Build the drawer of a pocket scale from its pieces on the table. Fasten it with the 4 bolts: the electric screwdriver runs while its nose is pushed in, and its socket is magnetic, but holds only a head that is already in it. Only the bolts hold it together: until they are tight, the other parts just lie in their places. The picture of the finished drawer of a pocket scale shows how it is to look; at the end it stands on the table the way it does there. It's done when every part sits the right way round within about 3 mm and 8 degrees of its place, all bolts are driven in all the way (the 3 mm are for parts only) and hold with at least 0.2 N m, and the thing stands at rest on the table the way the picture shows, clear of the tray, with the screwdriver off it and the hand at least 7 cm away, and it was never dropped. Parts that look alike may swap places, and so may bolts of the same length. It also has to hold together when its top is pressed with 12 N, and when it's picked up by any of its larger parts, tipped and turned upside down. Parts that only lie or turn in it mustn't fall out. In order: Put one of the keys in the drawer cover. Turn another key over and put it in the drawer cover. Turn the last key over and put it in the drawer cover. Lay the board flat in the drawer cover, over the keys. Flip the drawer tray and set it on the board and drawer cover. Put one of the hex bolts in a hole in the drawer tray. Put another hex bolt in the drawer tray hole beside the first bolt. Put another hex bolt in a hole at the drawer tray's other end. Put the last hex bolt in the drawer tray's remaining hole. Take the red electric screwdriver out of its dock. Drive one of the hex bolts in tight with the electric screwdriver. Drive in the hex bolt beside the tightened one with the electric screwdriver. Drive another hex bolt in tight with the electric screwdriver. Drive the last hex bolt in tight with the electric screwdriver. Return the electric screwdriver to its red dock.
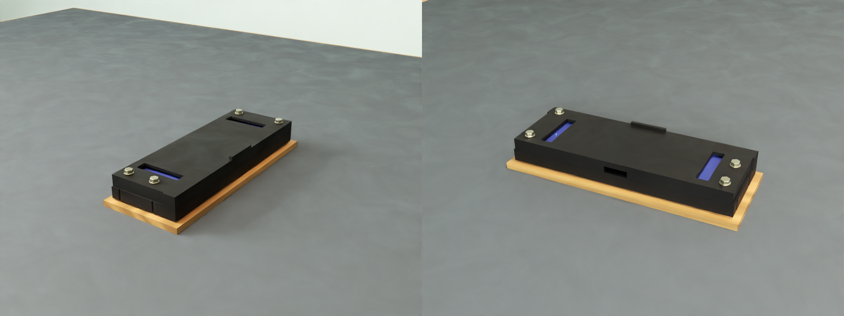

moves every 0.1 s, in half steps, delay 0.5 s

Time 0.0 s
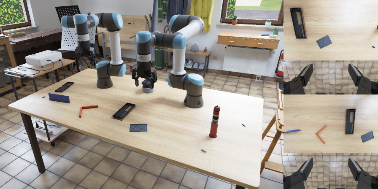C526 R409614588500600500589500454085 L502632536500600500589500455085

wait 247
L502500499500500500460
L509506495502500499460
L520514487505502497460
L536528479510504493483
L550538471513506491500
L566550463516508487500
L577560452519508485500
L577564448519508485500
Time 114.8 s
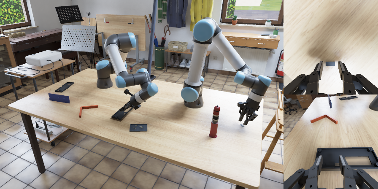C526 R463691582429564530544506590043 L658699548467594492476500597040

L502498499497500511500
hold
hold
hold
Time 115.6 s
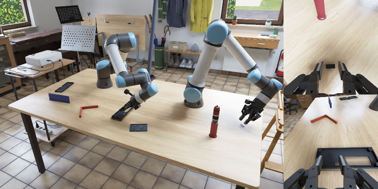C526 R463691582429564530544506590043 L659698548441580486476500597040

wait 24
L500502500
L498504501
L497506499
L499508498500498500500
L499510498
L499510498500498500500
L499510498
L499510498
L500510500500498500500
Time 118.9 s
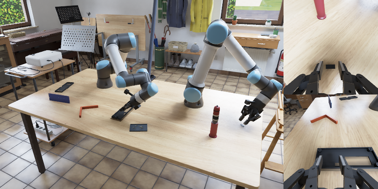C526 R463691582429564530544506590043 L659699548441580485476500597040

L500510500
L500510500
L500510500
L500510500
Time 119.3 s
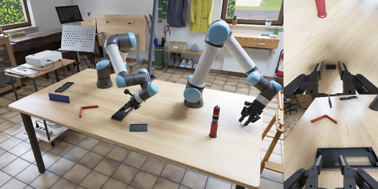C526 R463691582429564530544506590043 L658701547441579485475500597040

L501508502
L500500500
L500500500
hold
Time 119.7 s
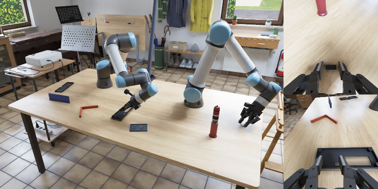C526 R463691582429564530544506590043 L658703547441579484474500597040

hold
hold
hold
hold
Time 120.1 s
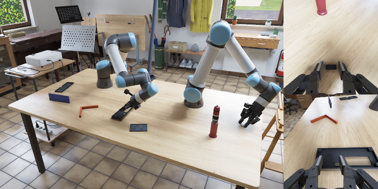C526 R463691582429564530544506590043 L658704548441579484474500597040

hold
L500500500500500500485
L500498500
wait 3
L500500500500500500496
hold
hold
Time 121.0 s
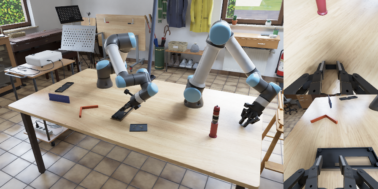C526 R463691582429564530544506590043 L659703548441580484474500596028

hold
hold
hold
hold
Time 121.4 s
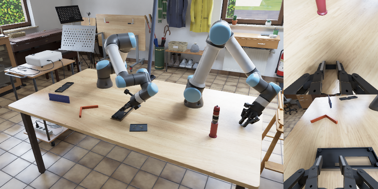C526 R463691582429564530544506590043 L658704548441579484474500596027

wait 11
R498500501500500500483
R489498506499500498500 L500496500
R475494513498500496500 L500492500
R456488523496498493500 L500482500
R438482533496496488500 L500476500
R423480539494496485500 L500468500
R411480541493498483500 L498466501500502500500
R407478543493498483500 L492466502502504499500
R410478543493496483500 L483472502502508499500
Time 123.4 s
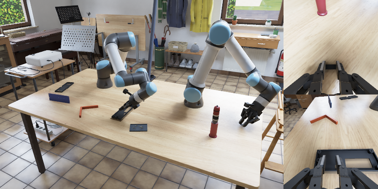C526 R461691583430565530544506590026 L658703548441579484474500596027

R407480543492496484500 L472478503499516498500
R402482541492496484500 L461484507499524498500
R402484541494496485500 L446492513501530497500
R397484541494496485500 L436498516500536496500
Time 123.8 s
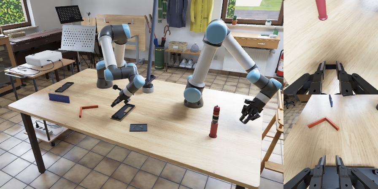C526 R444687591437573526542505590026 L658696548442580484474500597027

R399484545494496485500 L432500518500538496500
R403484547492496484500 L433500520501538497500
R404488549492496484500 L435500519501536497500
R402492550494498485500 L437500518498536496500
